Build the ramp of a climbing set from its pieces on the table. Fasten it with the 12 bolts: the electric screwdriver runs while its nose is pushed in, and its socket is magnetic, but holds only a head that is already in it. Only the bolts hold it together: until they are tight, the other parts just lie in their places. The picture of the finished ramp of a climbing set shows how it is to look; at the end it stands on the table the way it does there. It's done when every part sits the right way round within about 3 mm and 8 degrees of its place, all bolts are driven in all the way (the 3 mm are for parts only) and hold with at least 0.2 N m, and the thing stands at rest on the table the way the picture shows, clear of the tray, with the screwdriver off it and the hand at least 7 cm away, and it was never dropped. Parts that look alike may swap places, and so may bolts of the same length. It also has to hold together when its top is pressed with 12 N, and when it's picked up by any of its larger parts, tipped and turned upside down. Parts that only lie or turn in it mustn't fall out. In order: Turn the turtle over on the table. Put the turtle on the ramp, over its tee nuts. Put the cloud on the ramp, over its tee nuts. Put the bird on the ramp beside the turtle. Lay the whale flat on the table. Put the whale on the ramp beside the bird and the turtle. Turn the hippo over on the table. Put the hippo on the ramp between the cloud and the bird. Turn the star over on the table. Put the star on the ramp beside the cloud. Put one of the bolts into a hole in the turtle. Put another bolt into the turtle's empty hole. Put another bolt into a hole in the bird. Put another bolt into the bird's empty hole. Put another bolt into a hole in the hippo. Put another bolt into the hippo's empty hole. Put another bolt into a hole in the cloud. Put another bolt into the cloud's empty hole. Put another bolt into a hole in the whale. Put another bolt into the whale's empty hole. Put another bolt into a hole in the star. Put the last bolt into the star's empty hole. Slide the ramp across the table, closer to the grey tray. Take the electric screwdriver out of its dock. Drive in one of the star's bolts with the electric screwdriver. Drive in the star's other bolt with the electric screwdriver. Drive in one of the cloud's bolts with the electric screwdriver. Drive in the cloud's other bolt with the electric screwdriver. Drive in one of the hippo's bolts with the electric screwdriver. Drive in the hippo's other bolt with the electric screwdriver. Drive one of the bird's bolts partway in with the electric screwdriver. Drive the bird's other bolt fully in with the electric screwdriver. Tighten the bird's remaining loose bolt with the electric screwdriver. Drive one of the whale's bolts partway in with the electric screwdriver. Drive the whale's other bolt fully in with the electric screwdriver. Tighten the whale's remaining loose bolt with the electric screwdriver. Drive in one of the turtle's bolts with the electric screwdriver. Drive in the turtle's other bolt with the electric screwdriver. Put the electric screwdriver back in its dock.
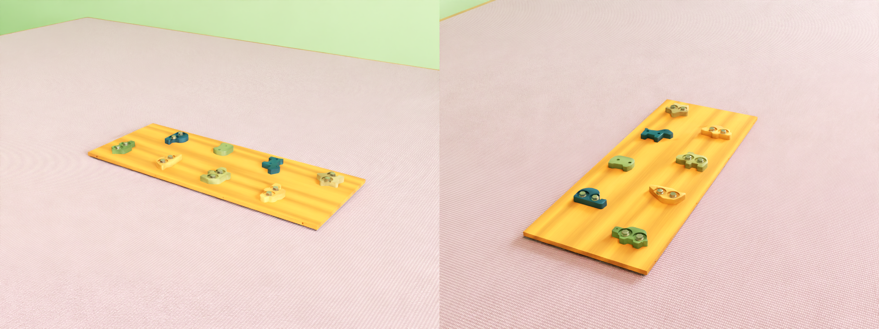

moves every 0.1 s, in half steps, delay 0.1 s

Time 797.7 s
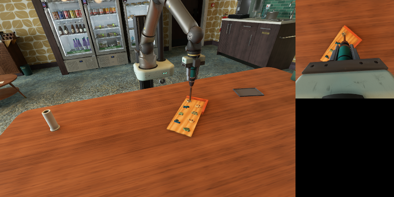C532 R556593441501600498597499523033e518485508

R504502500500480500500
R503502501500464500500
R500502500499442498500
R500502500501426497500
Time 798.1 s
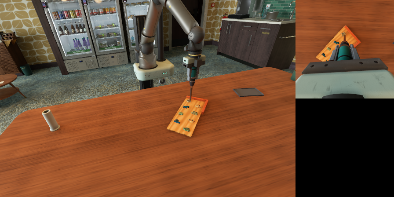C532 R557593441500600498592500539033e518485507

R502502499502418499500
R503500501500414500500
R501500502500414500500
R500500500502416499500
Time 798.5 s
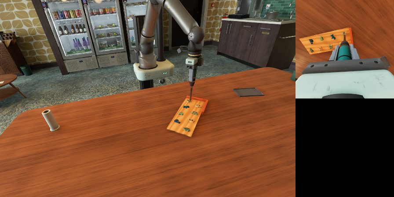C532 R557593441501600499553500585033e514486505

R500500500502416499500
R500500500501414497500
R500500500501416497500
R500500500500422500500
